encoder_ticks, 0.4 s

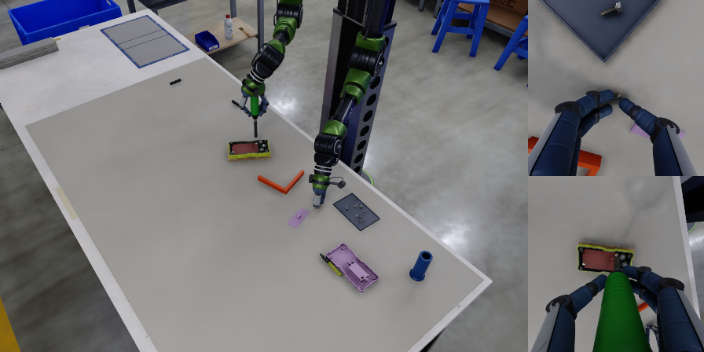R joints -39 3 94 -33 -76 -120, 457 14 944, -1 1 -100, -95 32 2, 21, tips 0 -19 145, 12 18 146, -12 20 147. L joints 24 2 66 -15 -29 -158, 462 409 777, 0 0 -100, 81 59 0, 7, tips 0 13 145, 12 -12 147, -12 -12 147. Torso joints 796. Base. Camera 1236 1101 1995, -42 -55 -73, -80 61 0
1603,2083,3115,1670,1183,686,21,0,-19,145,12,18,146,-12,20,147,2325,2073,2795,1874,1718,256,7,0,13,145,12,-12,147,-12,-12,147,796,0,0,2048

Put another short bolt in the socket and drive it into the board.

1603,2083,3117,1670,1181,685,6,0,-9,142,12,13,144,-12,9,143,2325,2073,2795,1873,1719,258,8,0,13,146,12,-11,147,-12,-11,147,796,0,0,2048
